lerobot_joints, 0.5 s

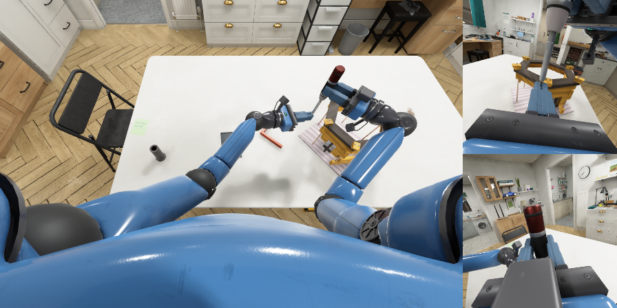R joints 40 16 104 91 -90 -60, 550 -320 375, 63 77 2, 77 -63 0, 30. L joints -35 29 60 83 -44 95, 551 -307 225, 18 -98 -10, -98 -18 0, 2. Torso joints 681. Base. Head 0 64. Camera 93 0 826, 44 0 -90, 0 -100 0
{"right_j1.pos": 40.0, "right_j2.pos": 15.9, "right_j3.pos": 103.5, "right_j4.pos": 91.5, "right_j5.pos": -90.0, "right_j6.pos": -60.3, "right_grip.pos": 31, "left_j1.pos": -35.2, "left_j2.pos": 29.2, "left_j3.pos": 60.4, "left_j4.pos": 82.7, "left_j5.pos": -44.4, "left_j6.pos": 94.9, "left_grip.pos": 2, "t1.pos": 681.2, "forward.pos": 0.0, "left.pos": 0.0, "turn_left.pos": 0.0, "pan.pos": 0.1, "tilt.pos": 64.1}

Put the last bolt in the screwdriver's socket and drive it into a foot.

{"right_j1.pos": 40.0, "right_j2.pos": 15.9, "right_j3.pos": 103.6, "right_j4.pos": 91.6, "right_j5.pos": -89.9, "right_j6.pos": -60.2, "right_grip.pos": 0, "left_j1.pos": -35.3, "left_j2.pos": 28.8, "left_j3.pos": 62.4, "left_j4.pos": 81.2, "left_j5.pos": -44.5, "left_j6.pos": 97.2, "left_grip.pos": 0, "t1.pos": 681.3, "forward.pos": 0.0, "left.pos": 0.1, "turn_left.pos": 0.0, "pan.pos": 0.2, "tilt.pos": 64.1}
